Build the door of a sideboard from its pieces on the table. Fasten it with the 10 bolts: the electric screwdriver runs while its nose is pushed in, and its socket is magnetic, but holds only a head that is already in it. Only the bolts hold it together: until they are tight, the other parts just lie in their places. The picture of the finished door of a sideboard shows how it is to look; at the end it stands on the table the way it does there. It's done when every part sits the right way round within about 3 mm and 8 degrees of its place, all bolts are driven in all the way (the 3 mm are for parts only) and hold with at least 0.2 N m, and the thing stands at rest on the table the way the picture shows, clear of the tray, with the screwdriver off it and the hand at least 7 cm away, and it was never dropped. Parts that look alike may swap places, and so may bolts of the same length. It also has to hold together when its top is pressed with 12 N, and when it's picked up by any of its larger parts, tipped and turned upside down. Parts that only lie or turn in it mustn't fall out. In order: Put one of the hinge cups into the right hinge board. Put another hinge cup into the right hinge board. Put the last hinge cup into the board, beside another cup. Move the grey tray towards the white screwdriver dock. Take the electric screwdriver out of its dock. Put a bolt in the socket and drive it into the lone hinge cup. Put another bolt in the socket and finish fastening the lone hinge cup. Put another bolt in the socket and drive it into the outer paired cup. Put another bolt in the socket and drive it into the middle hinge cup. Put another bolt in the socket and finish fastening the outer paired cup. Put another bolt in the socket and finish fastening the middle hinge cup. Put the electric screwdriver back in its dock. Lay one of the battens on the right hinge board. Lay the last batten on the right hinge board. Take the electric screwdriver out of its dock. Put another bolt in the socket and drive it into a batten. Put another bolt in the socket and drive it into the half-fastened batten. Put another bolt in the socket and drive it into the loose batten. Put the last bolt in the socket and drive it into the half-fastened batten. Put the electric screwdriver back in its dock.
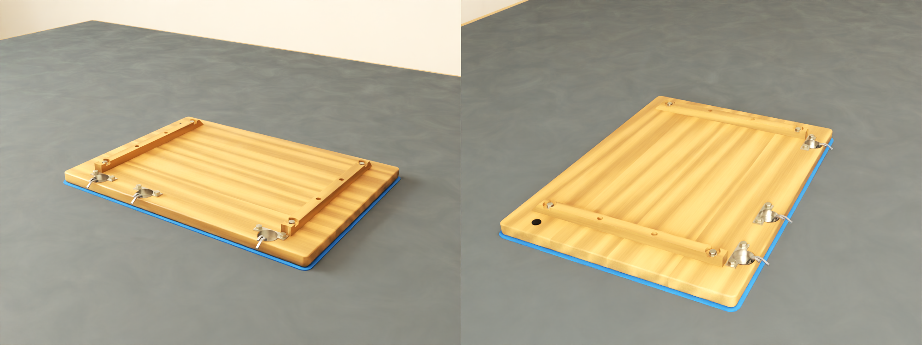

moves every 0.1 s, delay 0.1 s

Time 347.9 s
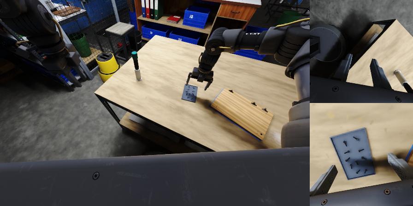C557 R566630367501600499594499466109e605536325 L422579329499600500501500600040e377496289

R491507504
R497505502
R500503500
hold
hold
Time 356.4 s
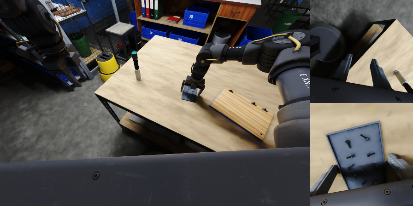C557 R562645366500600500595500468105e600546329 L422579329499600500501500600040e377496289

R500500500500500500460
R500500500500500501490
R500500500500500500490
R500500500500500500490
hold
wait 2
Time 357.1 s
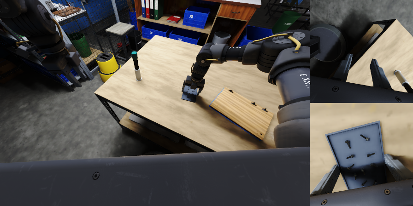C557 R562645366500600500595500468095e600546329 L422579329499600500501500600040e377496289

hold
hold
hold
hold
hold
hold
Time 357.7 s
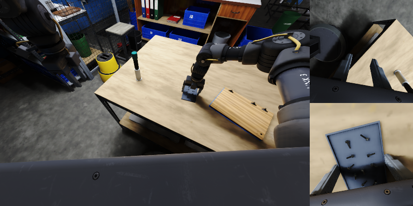C557 R562645366500600500595500468095e600547329 L422579329499600500501500600040e377496289

hold
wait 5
R500498500
R500496500
R499492499
R499487499
